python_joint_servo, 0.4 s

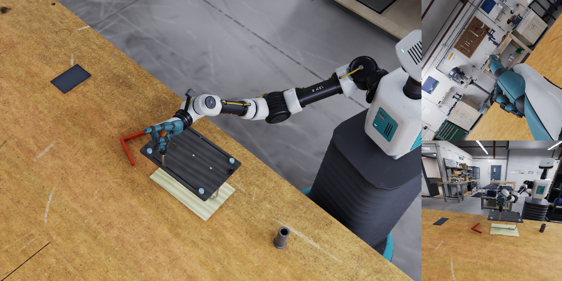R joints 58 23 64 75 -40 41, 774 -293 363, 50 86 8, 86 -50 5, 0, tips 57 99 78, 22 31 65, 5 28 62, -11 29 66, -28 37 70. Torso joints 287. Base. Camera 1193 520 1703, -35 -47 -81, -84 54 5
arm.servo_j([1.015, 0.393, 1.117, 1.308, -0.701, 0.708])
arm.gripper.move(0.000)
arm.move_thumb(0.057, 0.099, 0.078)
arm.move_index(0.022, 0.031, 0.065)
arm.move_middle(0.005, 0.028, 0.062)
arm.move_ring(-0.011, 0.029, 0.066)
arm.move_little(-0.028, 0.037, 0.070)
torso.move(0.287)
base.move(0.000, 0.000, 0.000)

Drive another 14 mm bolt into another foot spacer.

arm.servo_j([1.014, 0.390, 1.104, 1.318, -0.698, 0.694])
arm.move_thumb(0.056, 0.099, 0.078)
arm.move_index(0.022, 0.035, 0.062)
arm.move_middle(0.005, 0.033, 0.058)
arm.move_ring(-0.011, 0.032, 0.061)
arm.move_little(-0.028, 0.037, 0.068)
